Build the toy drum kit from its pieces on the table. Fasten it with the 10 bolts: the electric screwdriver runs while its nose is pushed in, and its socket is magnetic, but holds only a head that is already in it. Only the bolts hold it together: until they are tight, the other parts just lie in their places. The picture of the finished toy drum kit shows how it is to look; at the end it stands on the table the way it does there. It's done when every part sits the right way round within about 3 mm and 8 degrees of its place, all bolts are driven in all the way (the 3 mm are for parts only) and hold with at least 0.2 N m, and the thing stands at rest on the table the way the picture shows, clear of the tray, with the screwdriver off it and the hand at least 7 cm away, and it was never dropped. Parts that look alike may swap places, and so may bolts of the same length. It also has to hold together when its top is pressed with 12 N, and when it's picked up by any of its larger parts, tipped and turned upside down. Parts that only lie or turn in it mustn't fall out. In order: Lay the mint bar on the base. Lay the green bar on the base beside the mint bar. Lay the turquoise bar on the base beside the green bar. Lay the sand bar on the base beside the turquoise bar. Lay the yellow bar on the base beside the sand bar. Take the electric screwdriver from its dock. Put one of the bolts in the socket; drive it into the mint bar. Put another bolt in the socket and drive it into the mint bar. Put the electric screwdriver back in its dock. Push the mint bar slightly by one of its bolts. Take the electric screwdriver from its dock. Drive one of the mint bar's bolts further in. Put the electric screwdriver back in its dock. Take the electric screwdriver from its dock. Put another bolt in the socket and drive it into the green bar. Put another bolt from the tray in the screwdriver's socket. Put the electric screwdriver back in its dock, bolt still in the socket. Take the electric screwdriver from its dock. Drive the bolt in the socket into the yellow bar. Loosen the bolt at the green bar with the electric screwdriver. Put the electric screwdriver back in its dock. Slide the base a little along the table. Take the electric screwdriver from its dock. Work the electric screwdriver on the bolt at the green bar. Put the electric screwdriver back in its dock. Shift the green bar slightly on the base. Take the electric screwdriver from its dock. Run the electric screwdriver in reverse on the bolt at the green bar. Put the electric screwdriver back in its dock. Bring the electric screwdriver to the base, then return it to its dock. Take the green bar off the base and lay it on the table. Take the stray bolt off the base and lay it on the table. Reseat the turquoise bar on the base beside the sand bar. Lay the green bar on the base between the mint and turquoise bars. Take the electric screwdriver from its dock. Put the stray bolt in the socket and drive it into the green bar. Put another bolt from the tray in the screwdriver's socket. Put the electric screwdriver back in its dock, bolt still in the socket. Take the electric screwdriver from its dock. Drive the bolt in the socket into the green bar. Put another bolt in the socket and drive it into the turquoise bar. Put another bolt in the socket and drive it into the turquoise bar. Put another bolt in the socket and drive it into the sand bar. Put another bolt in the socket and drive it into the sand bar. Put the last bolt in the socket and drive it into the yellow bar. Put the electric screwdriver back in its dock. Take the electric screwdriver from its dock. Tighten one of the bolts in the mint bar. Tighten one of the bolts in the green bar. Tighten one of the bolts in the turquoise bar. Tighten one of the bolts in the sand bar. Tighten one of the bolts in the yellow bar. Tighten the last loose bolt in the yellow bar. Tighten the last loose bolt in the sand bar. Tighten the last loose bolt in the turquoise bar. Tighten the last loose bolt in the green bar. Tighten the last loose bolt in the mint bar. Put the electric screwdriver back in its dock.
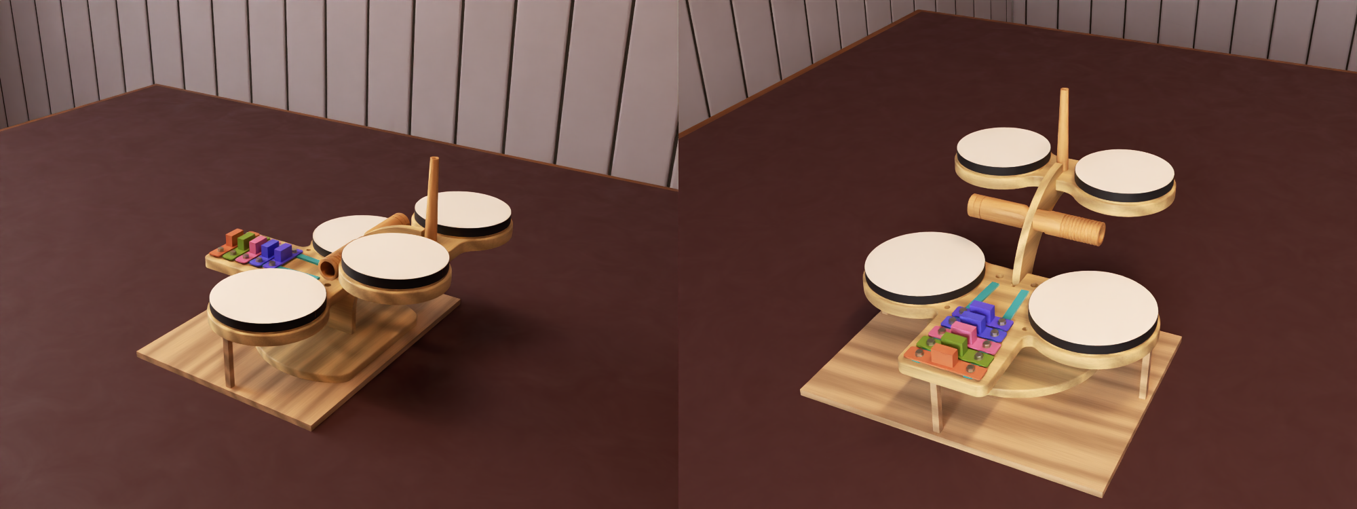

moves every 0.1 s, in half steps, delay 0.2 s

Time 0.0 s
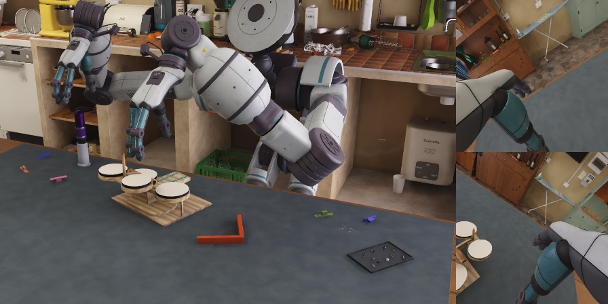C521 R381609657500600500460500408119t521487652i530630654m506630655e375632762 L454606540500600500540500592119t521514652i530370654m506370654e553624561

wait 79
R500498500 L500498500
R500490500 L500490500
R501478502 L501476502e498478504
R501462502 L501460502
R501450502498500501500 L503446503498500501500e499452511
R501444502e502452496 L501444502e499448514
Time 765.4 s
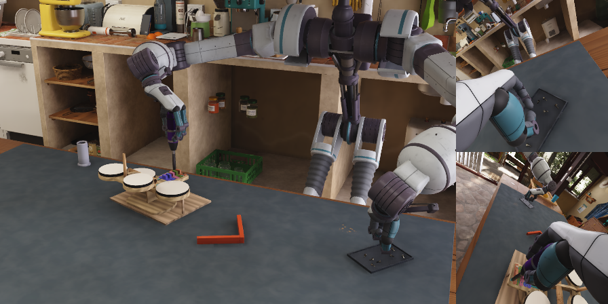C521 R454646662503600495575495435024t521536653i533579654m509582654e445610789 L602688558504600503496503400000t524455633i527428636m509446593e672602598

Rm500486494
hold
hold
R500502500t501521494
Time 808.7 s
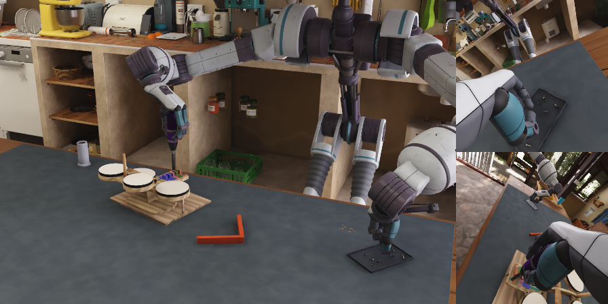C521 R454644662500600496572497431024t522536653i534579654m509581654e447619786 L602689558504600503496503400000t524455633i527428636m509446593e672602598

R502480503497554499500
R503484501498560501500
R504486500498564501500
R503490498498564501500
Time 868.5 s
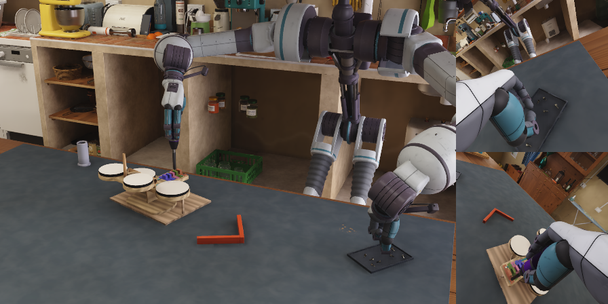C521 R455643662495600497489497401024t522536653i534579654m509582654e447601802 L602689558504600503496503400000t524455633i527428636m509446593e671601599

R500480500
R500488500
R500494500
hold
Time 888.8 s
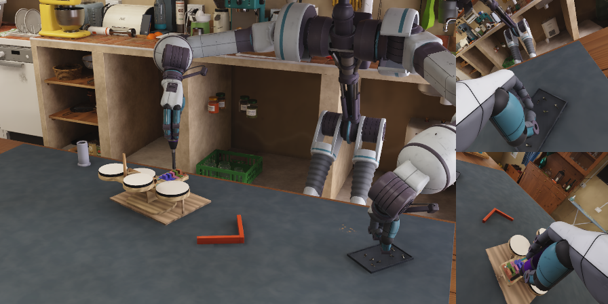C521 R455643662495600497489497401024t522536653i534579654m509582654e447603802 L602689558504600503496503400000t524455633i527428636m509446593e671601599

hold
R502498503
hold
R499500503
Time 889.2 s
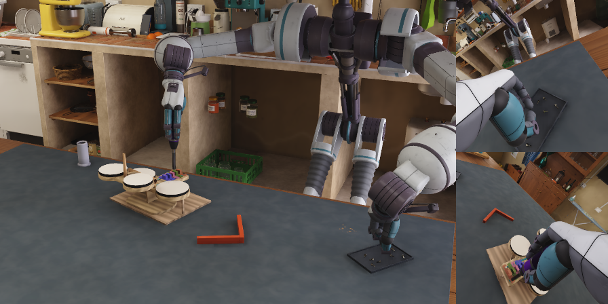C521 R455643662495600497489497401024t522536653i534579654m509582654e447602802 L602689558504600503496503400000t524455633i527428636m509446593e671601599

R498500504
R497500502
hold
R496500498
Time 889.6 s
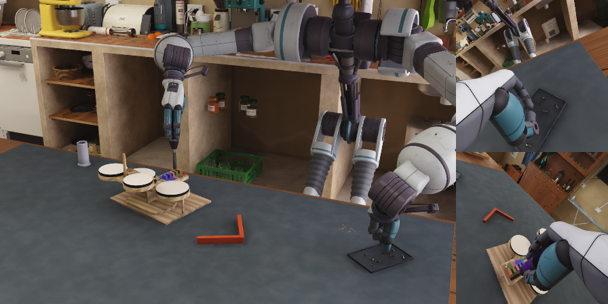C521 R455643662495600497489497401024t522536653i534579654m509582654e447601803 L602689558504600503496503400000t524455633i527428636m509446593e671601599

R498500497
hold
R502500499
hold
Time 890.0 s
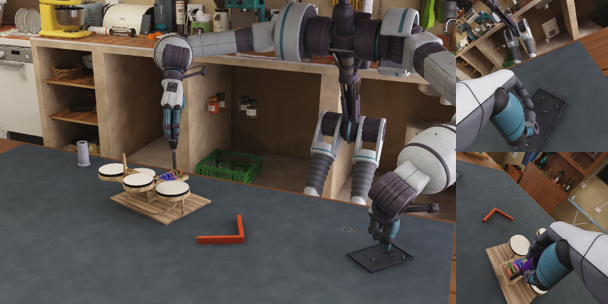C521 R455643662495600497489497401024t522536653i534579654m509582654e447602802 L602689558504600503496503400000t524455633i527428636m509446593e671601599

R503500501
Rm499484493
hold
hold
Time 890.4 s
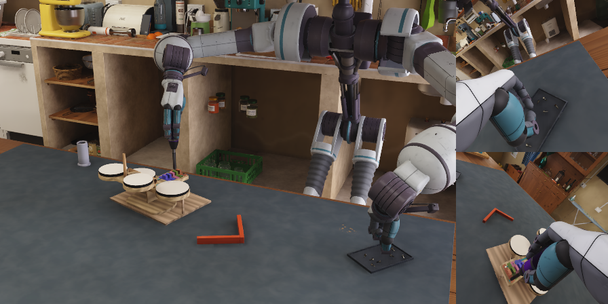C521 R455643662495600497489497401024t522536653i534579654m509582654e447602802 L602689558504600503496503400000t524455633i527428636m509446593e671601599

hold
hold
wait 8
R500498500
R500496500
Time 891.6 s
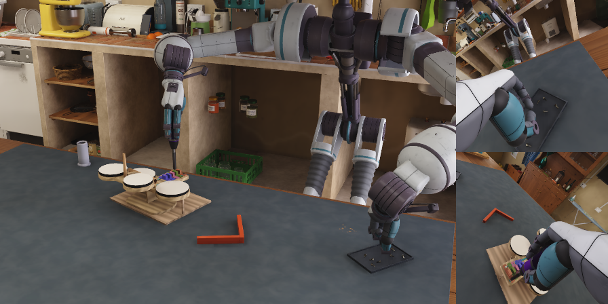C521 R455643662495600497489497401024t522536653i534579654m509582654e447602802 L602689558504600503496503400000t524455633i527428636m509446593e671601599

hold
hold
hold
hold
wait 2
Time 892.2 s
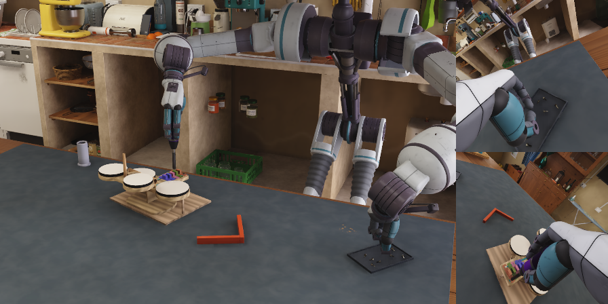C521 R455643662495600497489497401024t522536653i534579654m509582654e447602802 L602689558504600503496503400000t524455633i527428636m509446593e671601599

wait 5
Rt500524492
hold
hold
hold
hold
R501498502
R501500502
hold
hold
R500502500
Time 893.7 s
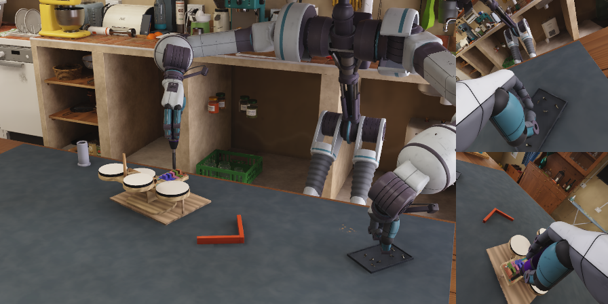C521 R455643662495600497489497401024t522536653i534579654m509582654e447601803 L602689558504600503496503400000t524455633i527428636m509446593e671601599

R502502499
R503502501
R503502501
R502500503
R500500504
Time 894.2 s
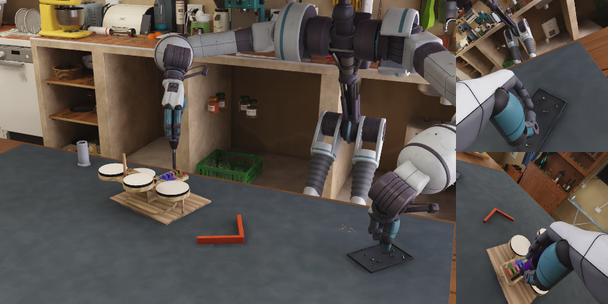C521 R455644662495600497489497401024t522536653i534579654m509582654e447601803 L602689558504600503496503400000t524455633i527428636m509446593e671601599

R498500504
R496500500
R494500499t500525492
R495498496
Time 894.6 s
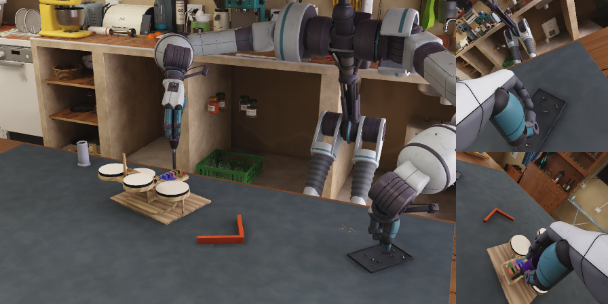C521 R455644663495600497489497401024t522536653i534579654m509582654e447600803 L602689558504600503496503400000t524455633i527428636m509446593e671601599

R497498495
R500500496
R502500496
R505500497
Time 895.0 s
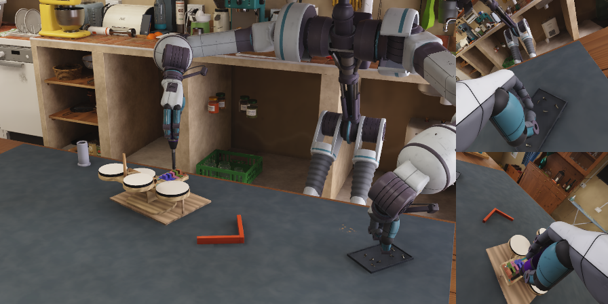C521 R455644662495600497489497401024t522536653i534579654m509582654e447602802 L602689558504600503496503400000t524455633i527428636m509446593e671601599

R506498499
R506498501
R505500504
R501500506
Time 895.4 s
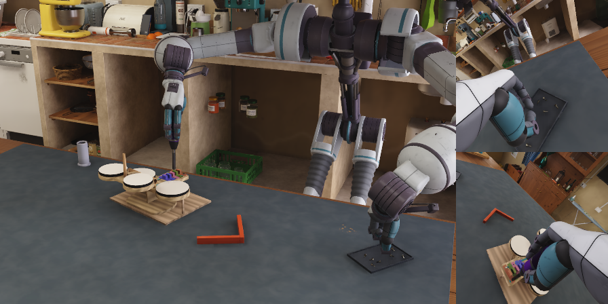C521 R456644662495600497489497401024t522536653i534579654m509582654e447603802 L602689558504600503496503400000t524455633i527428636m509446593e671601599

R499500506
R497498502
R496500500
R494500499
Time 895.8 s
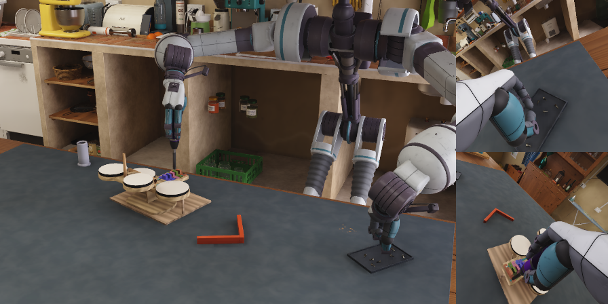C521 R456643662495600497489497401024t522536653i534579654m509582654e447601803 L602688558504600503496503400000t524455633i527428636m509446593e671601599

hold
R498498497
R500498496
R502500496
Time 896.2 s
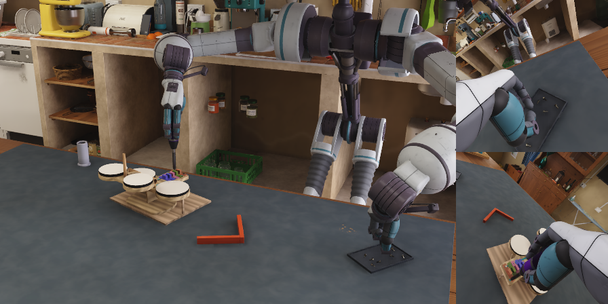C521 R455643662495600497489497401024t522536653i534579654m509582654e447601803 L602689558504600503496503400000t524455633i527428636m509446593e671601599

hold
R504500500
R503500501
R502500503
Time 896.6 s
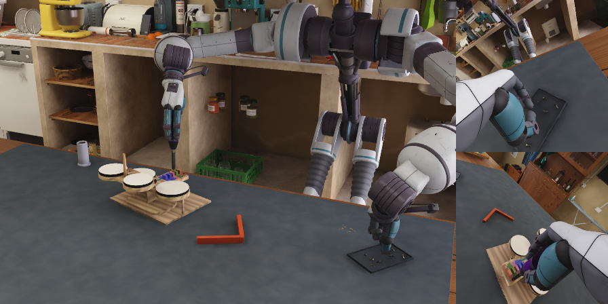C521 R455644662495600497489497401024t522536653i534579654m509582654e447602802 L602689558504600503496503400000t524455633i527428636m509446593e671601599

hold
hold
R498500501
hold
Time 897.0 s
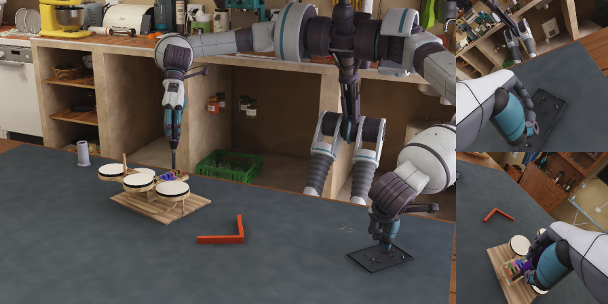C521 R455644662495600497489497401024t522536653i534579654m509582654e447601803 L602689558504600503496503400000t524455633i527428636m509446593e671601599

hold
hold
hold
hold
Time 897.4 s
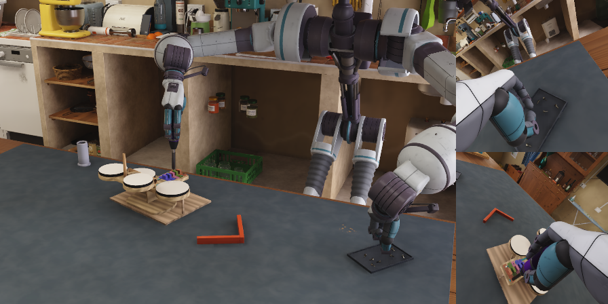C521 R455644662495600497489497401024t522536653i534579654m509582654e447601803 L602689558504600503496503400000t524455633i527428636m509446593e671601599

Rt501525492
Ri498492498
hold
hold
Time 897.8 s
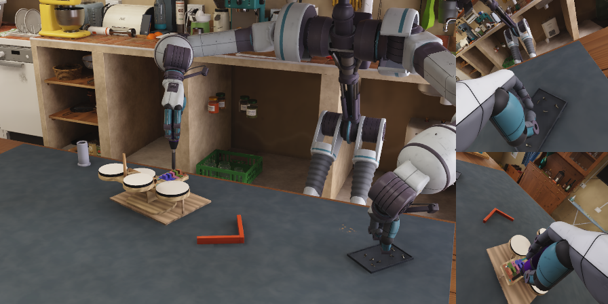C521 R455644662495600497489497401024t522536653i533579654m509582654e447601803 L602689558504600503496503400000t524455633i527428636m509446593e671601599

hold
hold
hold
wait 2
Rm500485494
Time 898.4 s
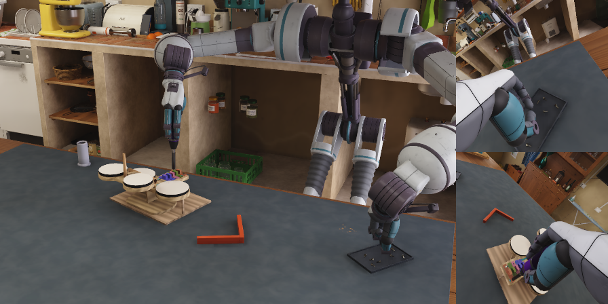C521 R455644662495600497489497401024t522536653i533579654m509582654e447601803 L602689558504600503496503400000t524455633i527428636m509446593e671601599

R500498500
R500494500t500524492
R501488502
R501482502
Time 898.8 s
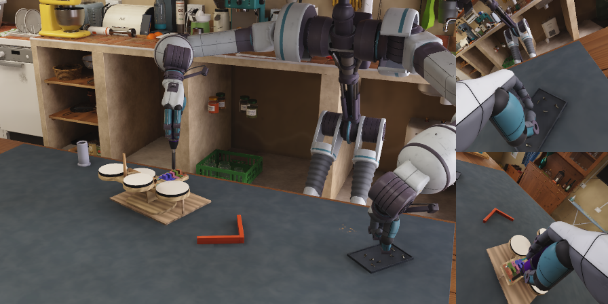C521 R455643662495600497489497401024t522536653i533579654m509582654e447601803 L602689558504600503496503400000t524455633i527428636m509446593e671601599

R501480502i499493498
R500482500
R502486499
R501490497
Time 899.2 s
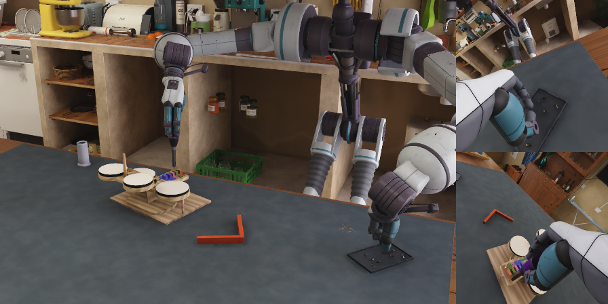C521 R455640662495600497489497401024t521536653i533579654m509582654e447600803 L602689558504600503496503400000t524455633i527428636m509446593e671601599

R501492497
hold
hold
hold
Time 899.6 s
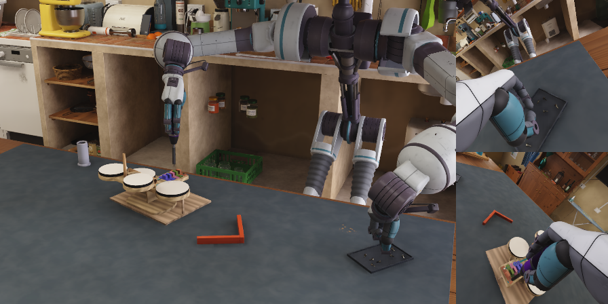C521 R455639662495600497489497401024t521536653i533579654m509582654e447601802 L602689558504600503496503400000t524455633i527428636m509446593e671601599

hold
hold
hold
hold
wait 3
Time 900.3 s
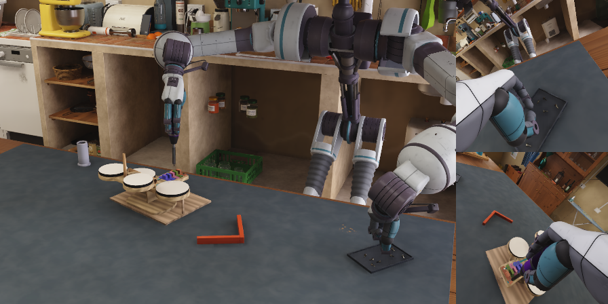C521 R455639662495600497489497401024t521536653i533579654m509582654e447601802 L602689558504600503496503400000t524455633i527428636m509446593e671601599

hold
hold
hold
Rt501524492
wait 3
R498502501
R497508502
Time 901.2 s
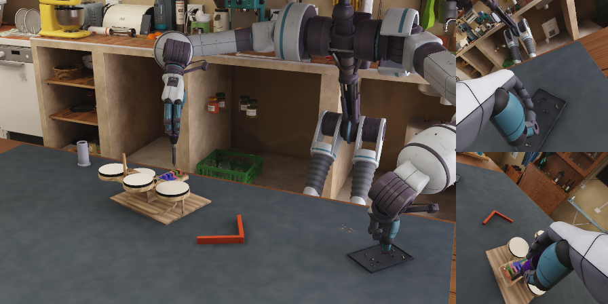C521 R455639662495600497489497401024t522536653i533579654m509582654e447601802 L602689558504600503496503400000t524455633i527428636m509446593e671601599

R496512500
R497514499
R499510498
hold
